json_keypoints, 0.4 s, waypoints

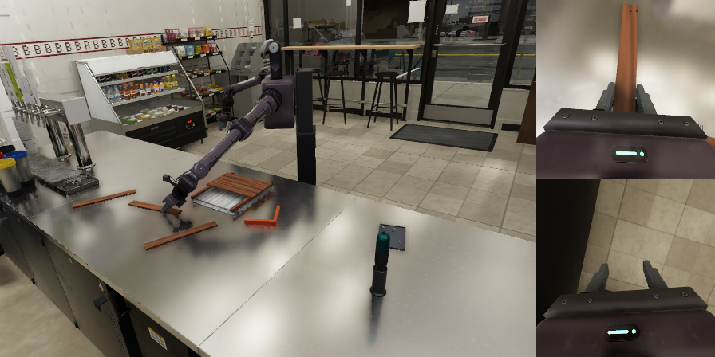R 521 -392 68, 32 -8 -94, -17 -99 3, 60. L 504 725 16, 68 -21 -70, -30 -96 0, 36. Base. Camera -174 1987 751, 14 -90 -42, -99 -13 -6
{"right": {"points": [482.5, -381.6, 181.1, 528.1, -352.3, 66.8, 514.5, -431.2, 69.2]}, "left": {"points": [422.5, 750.3, 100.1, 495.6, 697.9, 15.7, 512.3, 751.9, 15.6]}, "base": [0.0, 0.0, 0.000]}

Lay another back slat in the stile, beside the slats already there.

{"right": {"points": [482.1, -376.6, 182.5, 528.8, -343.7, 69.6, 513.8, -422.5, 68.9]}, "left": {"points": [423.1, 751.0, 103.9, 497.6, 703.3, 19.4, 511.4, 748.1, 19.4]}}
